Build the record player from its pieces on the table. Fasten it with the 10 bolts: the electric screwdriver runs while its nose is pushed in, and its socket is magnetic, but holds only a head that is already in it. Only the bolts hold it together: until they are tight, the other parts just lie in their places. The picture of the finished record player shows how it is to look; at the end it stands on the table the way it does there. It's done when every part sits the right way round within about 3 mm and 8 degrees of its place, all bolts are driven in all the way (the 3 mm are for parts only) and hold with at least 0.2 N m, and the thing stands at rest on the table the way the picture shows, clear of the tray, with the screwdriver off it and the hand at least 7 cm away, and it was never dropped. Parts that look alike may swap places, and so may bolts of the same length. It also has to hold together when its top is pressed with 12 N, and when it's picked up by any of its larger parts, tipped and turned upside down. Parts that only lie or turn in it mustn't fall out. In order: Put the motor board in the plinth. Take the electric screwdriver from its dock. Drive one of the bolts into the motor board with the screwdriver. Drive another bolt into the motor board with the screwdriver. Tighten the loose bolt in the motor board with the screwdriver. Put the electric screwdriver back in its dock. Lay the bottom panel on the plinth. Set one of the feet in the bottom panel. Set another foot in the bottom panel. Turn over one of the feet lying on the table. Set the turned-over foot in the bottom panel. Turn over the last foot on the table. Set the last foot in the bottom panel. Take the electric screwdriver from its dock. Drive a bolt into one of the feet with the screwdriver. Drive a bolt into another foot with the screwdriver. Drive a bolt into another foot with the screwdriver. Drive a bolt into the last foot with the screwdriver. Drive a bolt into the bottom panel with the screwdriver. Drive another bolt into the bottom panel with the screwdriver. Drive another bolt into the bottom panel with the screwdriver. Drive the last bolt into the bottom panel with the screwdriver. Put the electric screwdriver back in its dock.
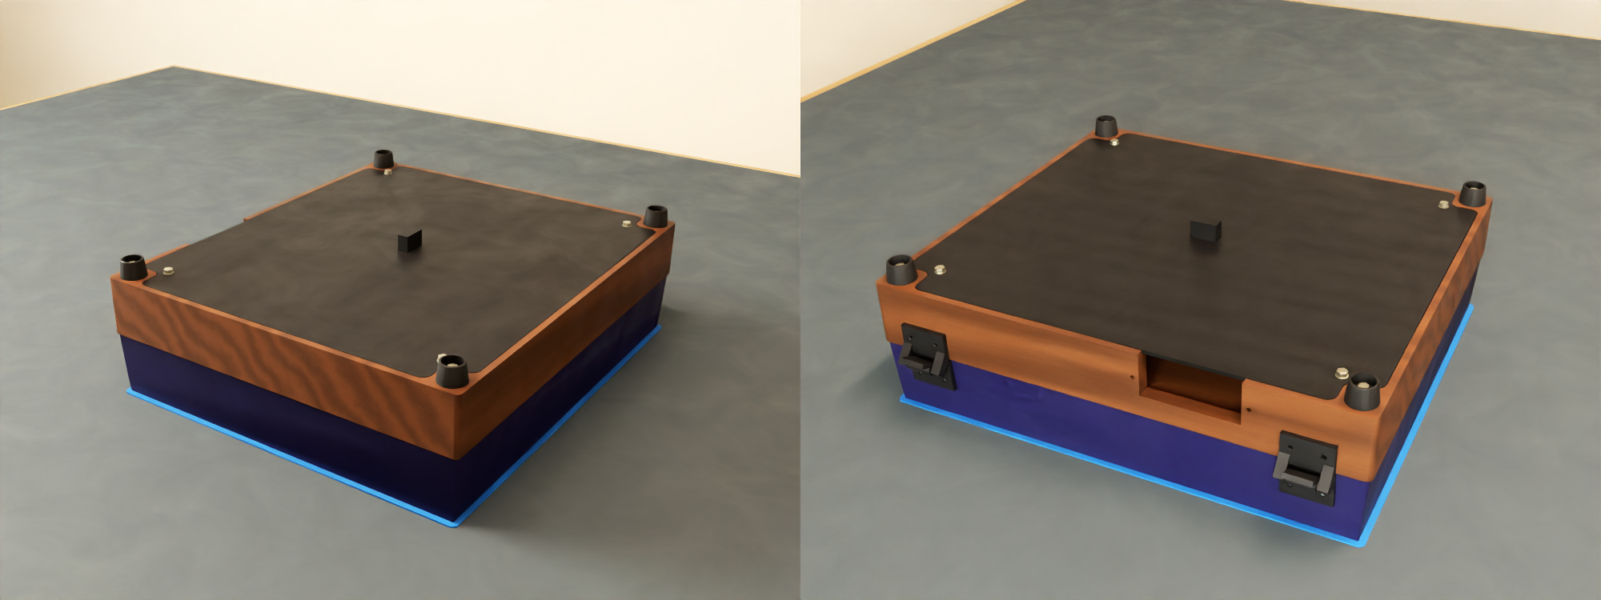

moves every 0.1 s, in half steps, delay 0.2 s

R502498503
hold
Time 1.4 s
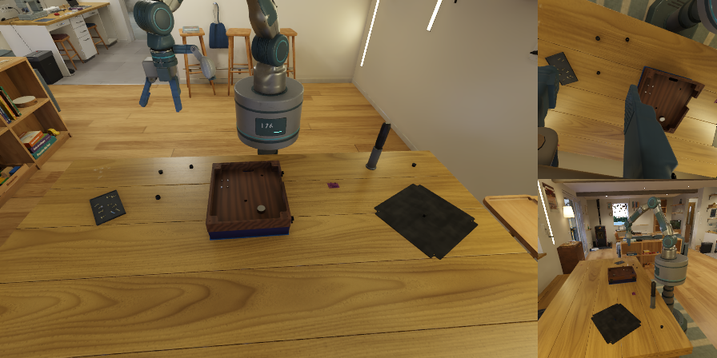C541 R428594441500600500600500507090e478480506

hold
R501496502
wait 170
R502506503e499510498
R502522503e499526498
R502540503e499544498
R501546502e499552498
R501544502e499550498
R504532502e500538500
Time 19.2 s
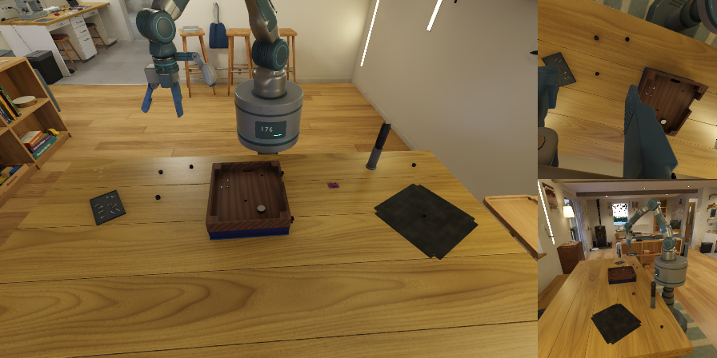C541 R428602441500600500600500507090e478487505

R504514502
hold
hold
hold
hold
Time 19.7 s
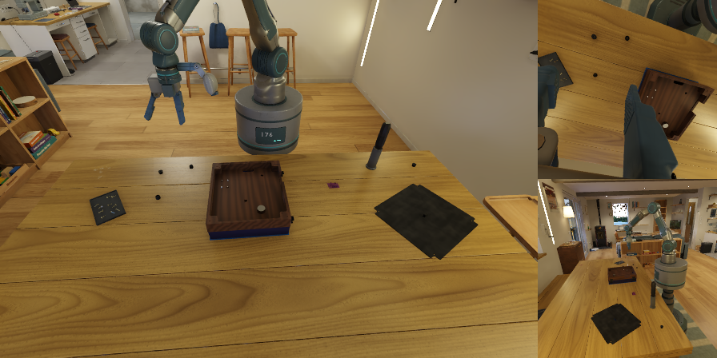C541 R428606441500600500600500507090e478492505

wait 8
B500498500
B499491500
R500498503 B497480500
B496468500
B495456500
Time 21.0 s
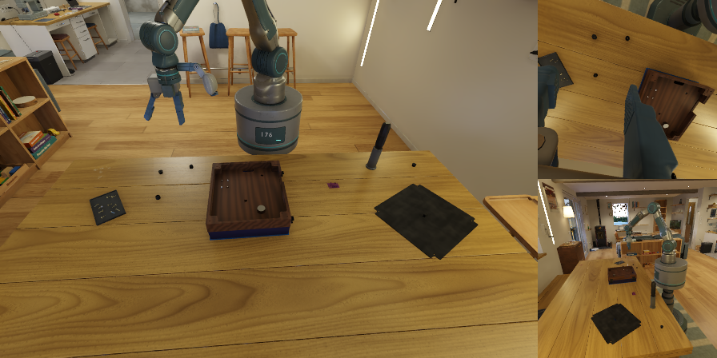C541 R427606441500600500600500507090e474492506

B493447499
B492440499
B492435500
B492431500
B491431499
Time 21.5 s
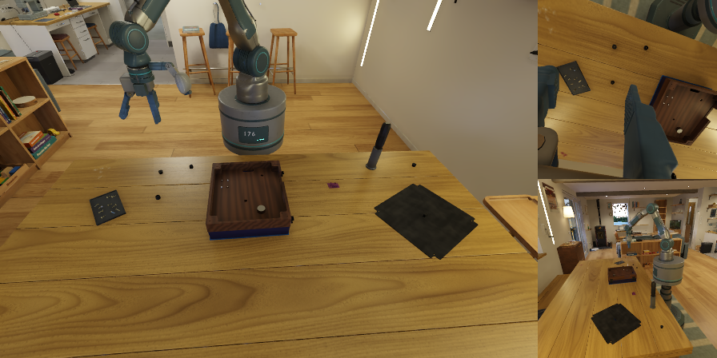C541 R404606443500600500600500507090e453492507

B491434499
B492439500
B493445500
B494454500
B496465499
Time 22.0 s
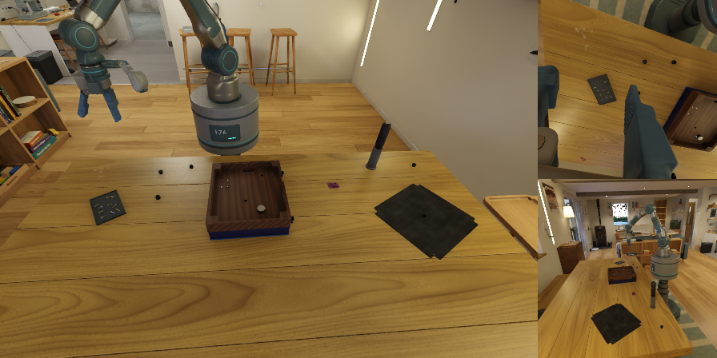C541 R366606445500600500600500507090e414492509

B497477499
B499489500
hold
hold
hold
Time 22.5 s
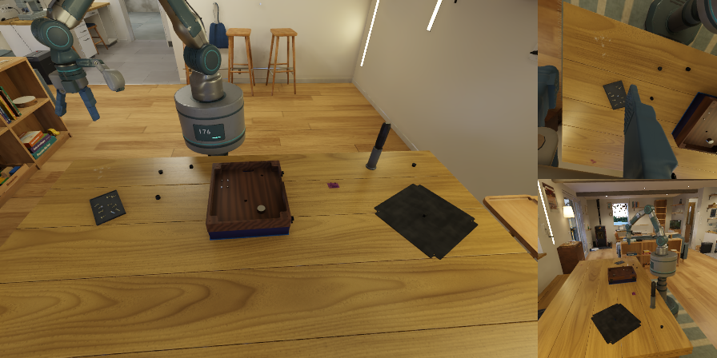C541 R353606446500600500600500507090e403491510

hold
hold
hold
hold
hold
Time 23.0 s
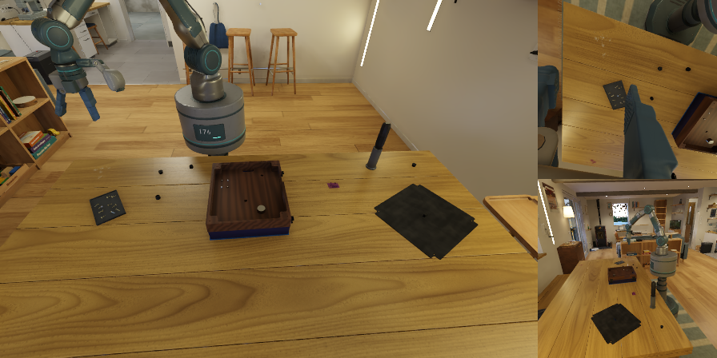C541 R353606446500600500600500507090e403492510

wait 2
R502498503500500500460
R511498501500502500460
R524502502500504500460
R546506500500508503461
R567512499500514503500
R587518499500518503500
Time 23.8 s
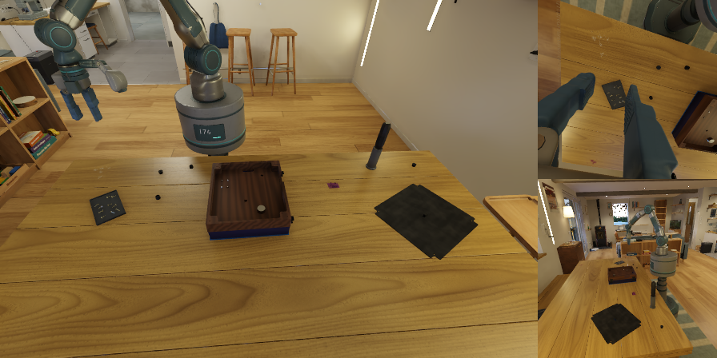C541 R356607446500600500600500505051e404491510

R597522499500520503500
R603522499498520504500
R604522498497522502500
R604522498497522502500
R606526497496520501500
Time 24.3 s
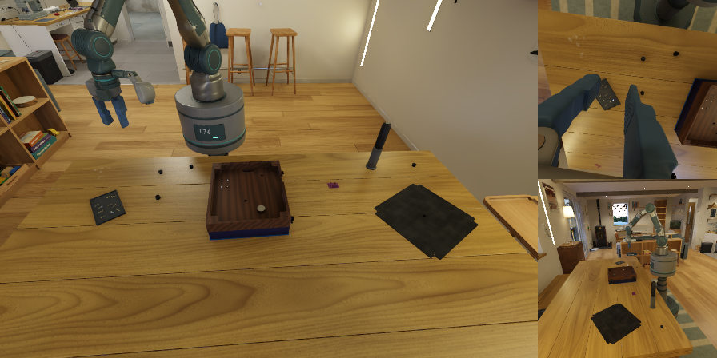C541 R382613445496600500599504486042e416488511

R608526496496520501500
R607526499496520501500
R607524499496520501500
R610526499496520501500
R609526497494522499500
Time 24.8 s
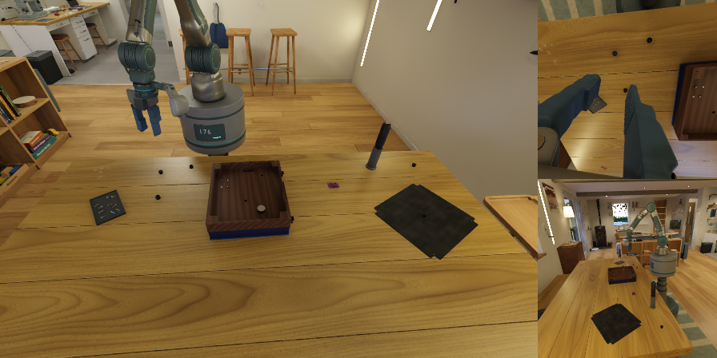C541 R409620444493600498594506467042e425487510

R606526497494522499500
R603524497494520499500
R603522497494520499500
R603524497495520496500
R603524497495520496500
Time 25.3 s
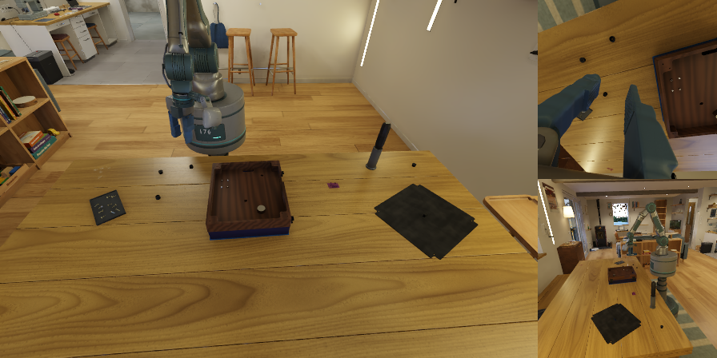C541 R433626443491599496587506452042e434489507

R605526495493520498500
R605526495493520498500
R606526494492520496500
R605524493494520495500
R605524495494520495500
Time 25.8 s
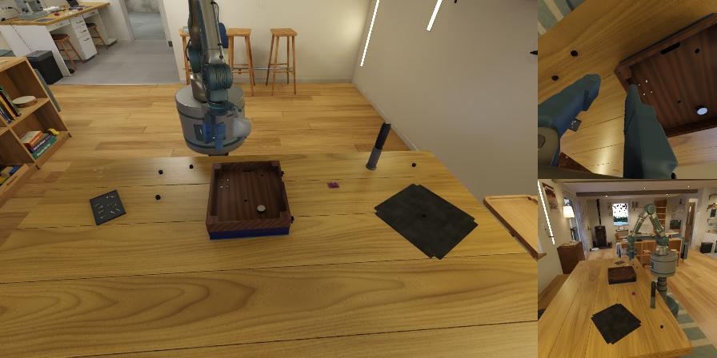C541 R463634441490599492576502435042e449493500

R603524497494520495500
R603522497494520495500
R602522495494520495500
R602524495492520493500
R602528498492520493500
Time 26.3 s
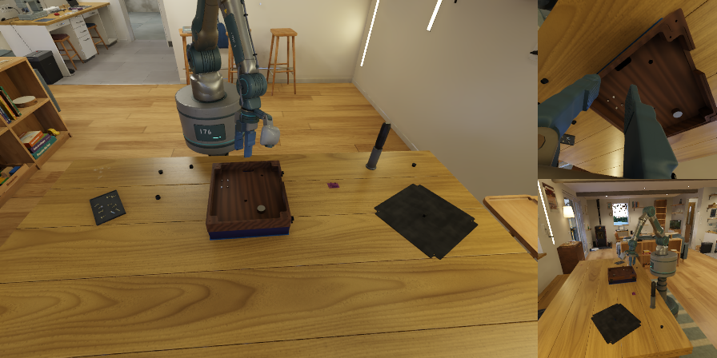C541 R490640440491599488562496422042e464500496

R603528497494520492500
R604526494494520492500
R602522492494520492500
R601520493494518492500
R603522497494518492500
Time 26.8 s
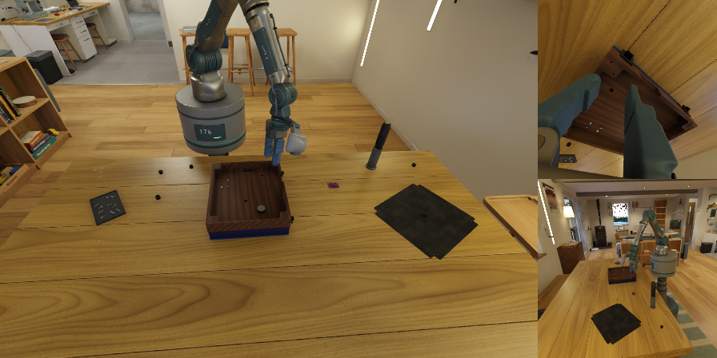C541 R516648438493598484546489412042e480510493

R604524498496518491500
R606524500494520489500
R604522498494520489500
R604524498494518489500
R603524497496518488500
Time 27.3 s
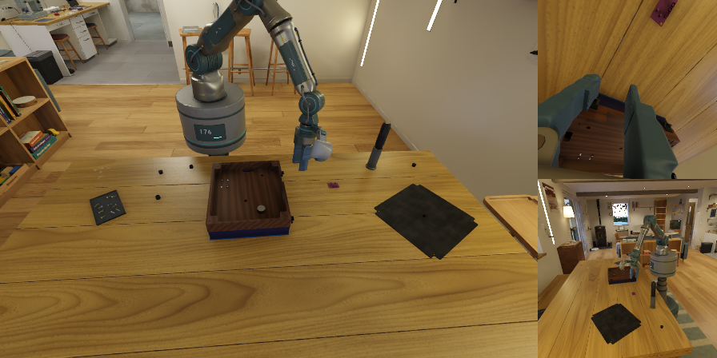C541 R541654438496598481531483407042e492520493

R596522497497518490500
R586518497497516490500
R566514497498512491500
R547510499498508494500
R524504499499504496500
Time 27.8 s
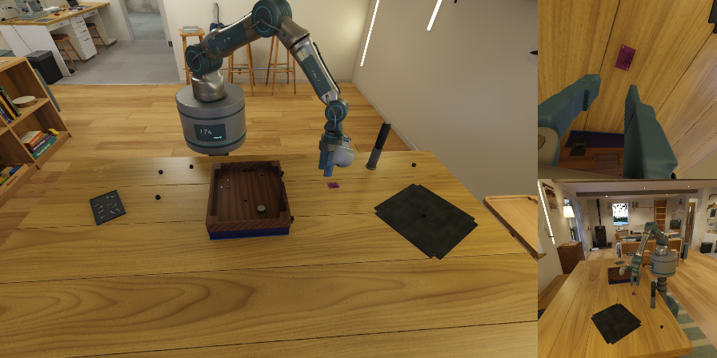C541 R567660437501598479514479403042e506537493

hold
R498496501
R497496502499500498500
hold
hold
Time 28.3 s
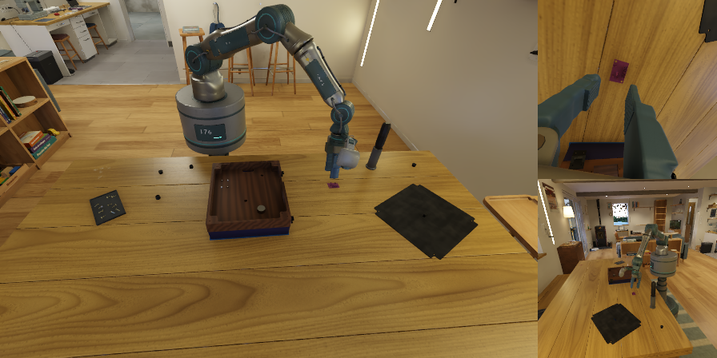C541 R570662436502598478511478403042e507539494

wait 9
R498498501500500500488
R506504501
R512514499
R519530498499502498500
R520540497
R514542499497502500500
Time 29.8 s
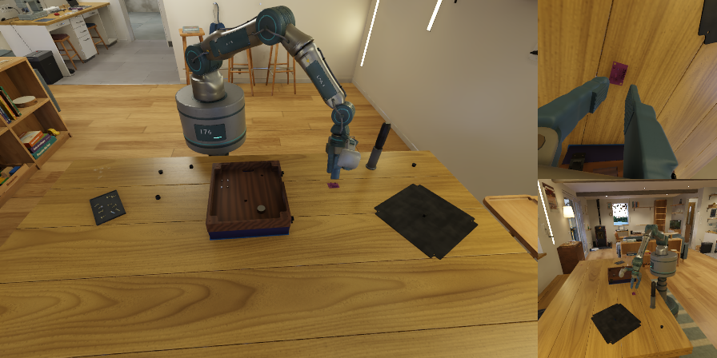C541 R572663436502598478511478403030e508541493

R506536501
R500526503
R498516501
hold
hold
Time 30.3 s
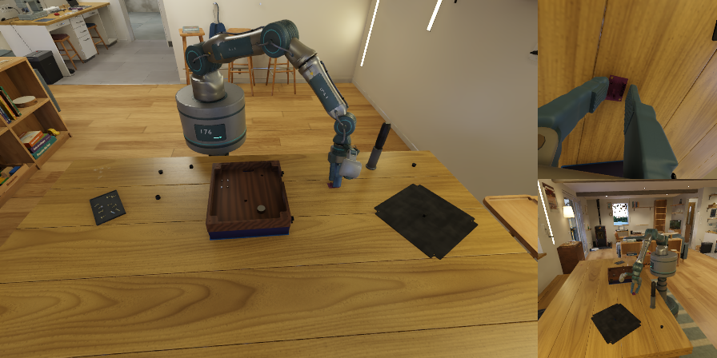C541 R575673435502597477510477403030e512551492

hold
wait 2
R498498501
R498500501
R498502501
R497502502
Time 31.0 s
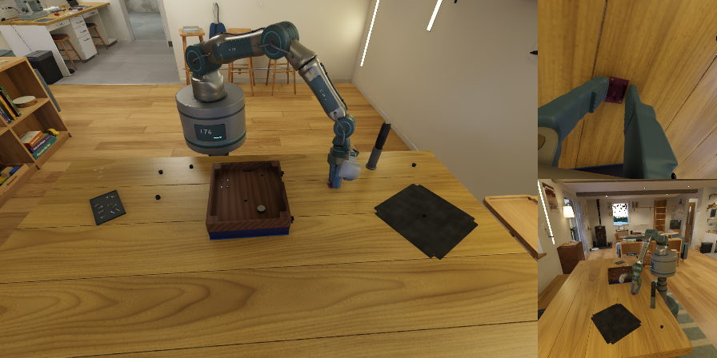C541 R575674435502597477510477403030e512551492

R497502502
R497504502
R498496501
hold
hold
